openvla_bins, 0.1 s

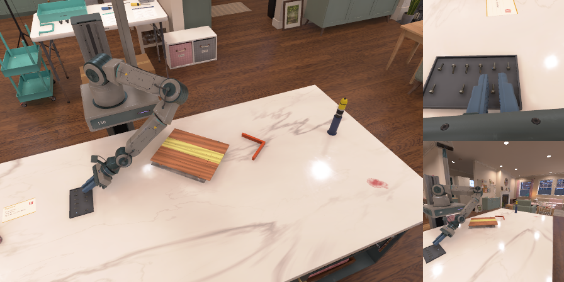R -550 205 1241, -78 61 11, -41 -64 65, 12. Base. Camera 1047, -1 -71 -70

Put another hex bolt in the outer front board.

128 128 128 128 128 128 28 128 128 128
